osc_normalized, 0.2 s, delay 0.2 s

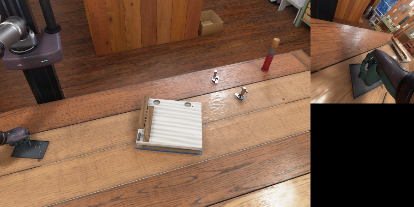R 487 -73 16, -7 9 -99, -55 83 11, 0, tips 18 41 106, 19 54 108, 7 45 62, -10 43 56, -22 42 51. Base. Camera 1365 282 1087, -64 21 -74, 30 95 1

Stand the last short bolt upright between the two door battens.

[0.003, 0.241, 0.089, -0.006, 0.000, -0.105, 1.00, -0.002, -0.001, 0.006, 0.000, 0.000, 0.000, 0.000, 0.000, 0.007, 0.000, 0.000, 0.006, 0.006, -0.006, 0.007, 0.000, 0.000, 0.000]
